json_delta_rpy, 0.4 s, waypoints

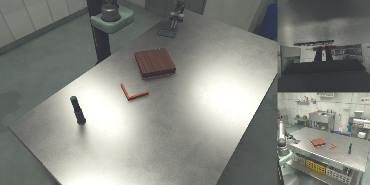R 503 247 32, 27 -84 -46, 95 31 0, 11. Base. Camera 1252 -1091 933, -42 51 -75, 77 64 0

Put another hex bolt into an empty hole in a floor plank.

{"arm": {"position": {"x": 4.9, "y": -17.7, "z": -15.6}, "rotation": {"roll": -4.0, "pitch": -1.4, "yaw": 0.0}}, "base": {"forward": 0.0, "left": 0.4, "turn_left": 0.0}}
